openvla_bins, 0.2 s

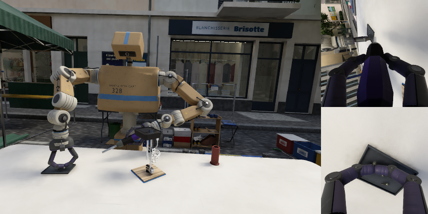R -435 276 732, 0 99 16, -86 9 -50, 0, tips 0 -7 128, 0 7 129. L -169 175 873, -86 39 -32, 30 91 28, 27, tips 0 23 145, 0 -20 145. Base. Camera 409, 4 -99 -14

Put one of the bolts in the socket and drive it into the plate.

128 125 128 128 128 128 0 128 128 128 128 128 128 128 128 128 128 128 128 25 128 128 128 128 128 128 128 128 128
